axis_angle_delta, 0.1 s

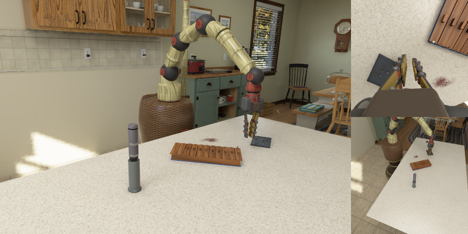R 693 -37 80, 1 -1 -100, -51 -86 1, 16. Base. Camera 1307 -1064 474, -72 64 -27, 66 75 2

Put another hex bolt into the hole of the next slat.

position: -0.5 5.4 -0.1; rotation: 0.02 0.02 1.00 11.6; gripper: 1.3
